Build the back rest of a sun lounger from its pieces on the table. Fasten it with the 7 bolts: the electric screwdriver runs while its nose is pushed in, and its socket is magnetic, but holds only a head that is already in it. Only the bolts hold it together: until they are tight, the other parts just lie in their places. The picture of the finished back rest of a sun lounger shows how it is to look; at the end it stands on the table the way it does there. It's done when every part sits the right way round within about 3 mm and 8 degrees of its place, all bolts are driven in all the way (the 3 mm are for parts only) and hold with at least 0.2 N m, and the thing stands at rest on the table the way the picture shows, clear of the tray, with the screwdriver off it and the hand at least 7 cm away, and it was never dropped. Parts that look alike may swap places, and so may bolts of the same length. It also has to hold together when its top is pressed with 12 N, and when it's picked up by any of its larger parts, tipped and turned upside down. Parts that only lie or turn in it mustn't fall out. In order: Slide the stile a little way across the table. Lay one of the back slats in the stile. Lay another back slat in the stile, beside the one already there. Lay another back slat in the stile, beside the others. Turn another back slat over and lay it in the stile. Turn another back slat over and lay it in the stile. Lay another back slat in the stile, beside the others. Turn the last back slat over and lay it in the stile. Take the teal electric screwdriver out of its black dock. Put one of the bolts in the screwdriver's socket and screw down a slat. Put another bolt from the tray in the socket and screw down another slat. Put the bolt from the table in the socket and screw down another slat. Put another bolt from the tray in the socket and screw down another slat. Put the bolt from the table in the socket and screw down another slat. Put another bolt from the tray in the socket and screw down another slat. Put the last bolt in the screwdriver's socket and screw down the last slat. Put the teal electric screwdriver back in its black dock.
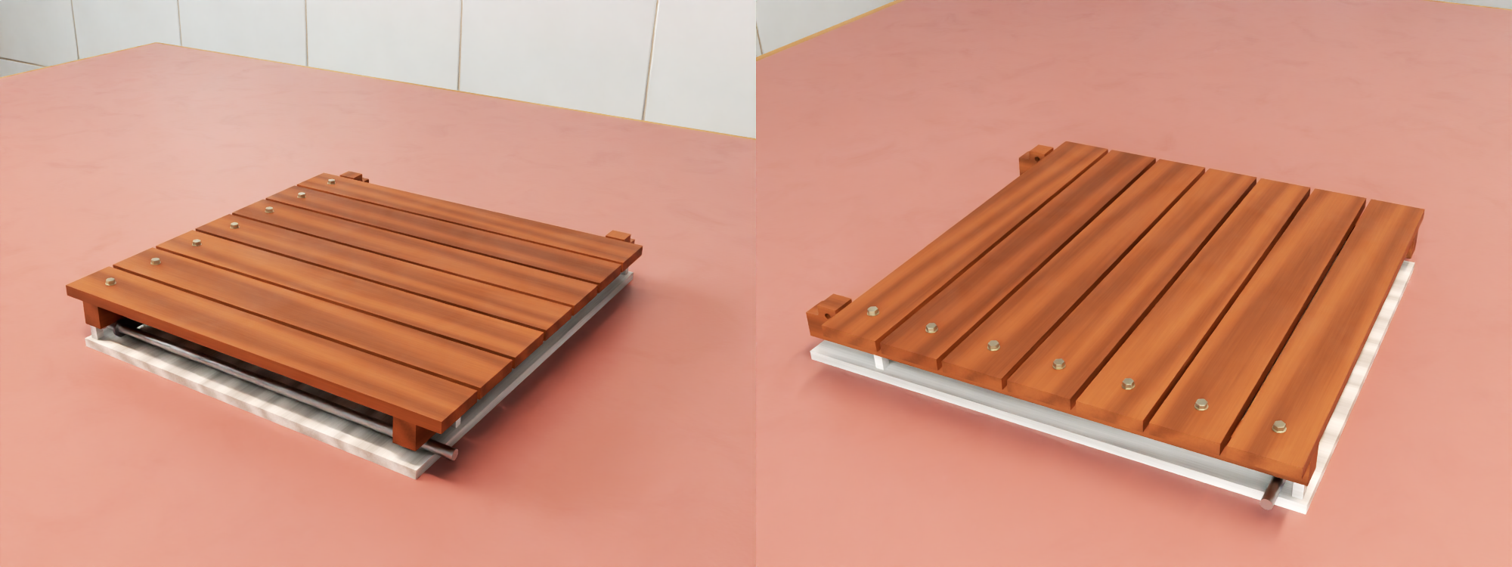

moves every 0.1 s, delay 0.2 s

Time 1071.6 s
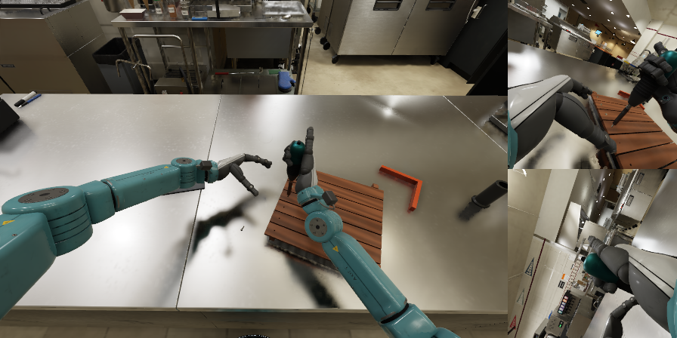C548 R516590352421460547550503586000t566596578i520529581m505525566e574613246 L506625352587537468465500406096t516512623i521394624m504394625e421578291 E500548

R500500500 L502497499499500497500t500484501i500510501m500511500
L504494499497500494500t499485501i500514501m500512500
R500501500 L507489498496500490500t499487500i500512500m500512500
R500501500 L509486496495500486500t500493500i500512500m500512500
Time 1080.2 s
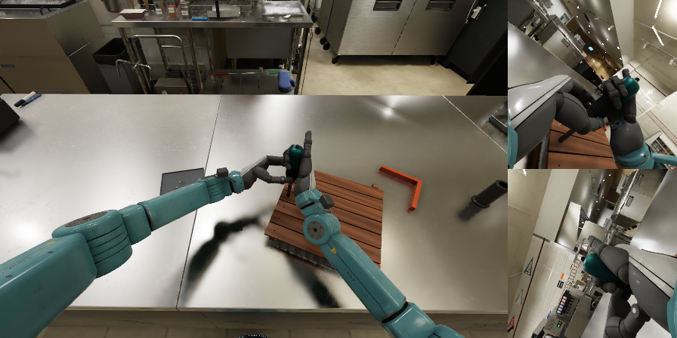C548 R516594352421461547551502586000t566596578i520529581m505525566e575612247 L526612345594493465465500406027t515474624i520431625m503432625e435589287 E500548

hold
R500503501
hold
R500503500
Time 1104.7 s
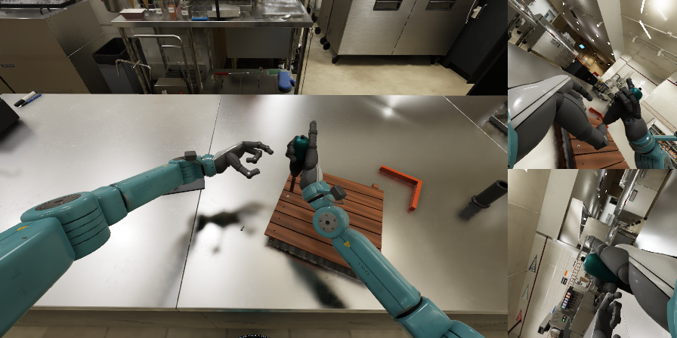C548 R518585350419460543546502589000t566596578i520529581m505525566e580611248 L507605350589502455455510411036t516487612i515415620m506457574e426581290 E500548

R533471489500502499500 L496479493514513505500t501488499i501510497
R536471487500502499500 L496482493513513505500t501491500i501510500
R535472487500502500500e492502487 L497485493513513505500i501512500
R532474489500502500500e509499494 L497488493514513505500i501511500
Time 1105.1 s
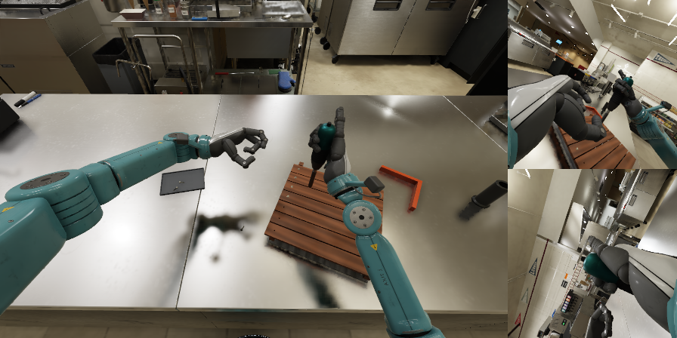C548 R530573346420461545548502588000t566596578i520529580m505525566e572614238 L505596346579519441438523425016t517473607i517429608m506457574e425573295 E500548

R526478491501502500500 L498491493514513505500t500496500i501506500
R517485494e510499498 L497494493514513505500t500495500i501504500
R508491496 L497497492514512505500t500501498i501505497m500500499
R503496498 L497499492514512505500t501494495i502512494m500500497
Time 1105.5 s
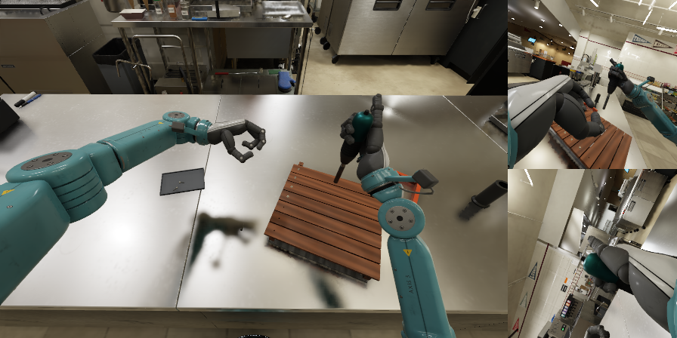C548 R542564342421460547550502586000t566596578i520529580m505525566e572615234 L503592344567535434425530441005t518469607i518440608m506457574e429566299 E500548

L497501491513513505500t501486492i503516490m500500497
L497504491513513505500t502486493m500500497
L497508491514513505500t499503503i498492504m500500502
L497511491514513505500t499503502
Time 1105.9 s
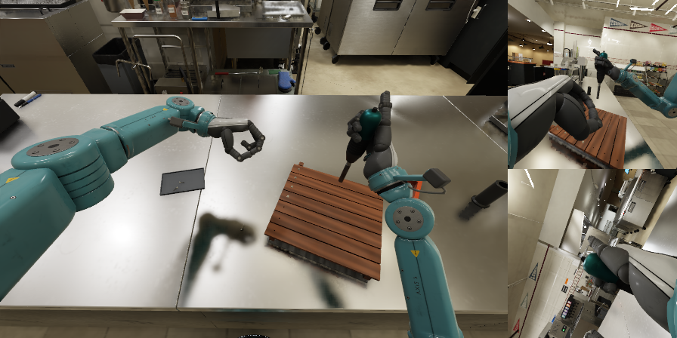C548 R544562341421460547551502586000t566596578i520529580m505525566e574614234 L501593340549555432413535465000t518461603i520450604m506457571e433561301 E500548

L497514490514513505500t499503503
L498517490514513505500m500500502
L497520490514513505500t500501501i500499501
L497522490514512505500
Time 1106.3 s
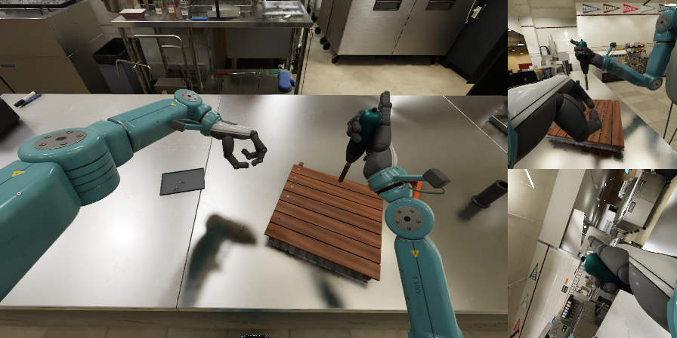C548 R544562341421460547551502586000t566596578i520529580m505525566e574614234 L499599336532572438406533489000t517464606i518443607m506457573e436558302 E500548

L497525490514512505500
L496527490514512505500
L497531490513513505500
L497535491513513505500e503502500
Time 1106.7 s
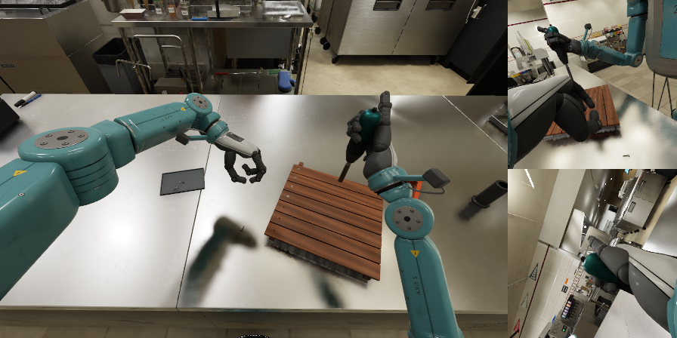C548 R544562341421460547551502586000t566596578i520529580m505525566e574614234 L497609332516585450404526513000t518464606i519442608m506457575e436558302 E500548

Re500500500 L498538491514512505500
L496540491514512505500
L496540491513512505500
R500500500499500499500 L498538491512511504500
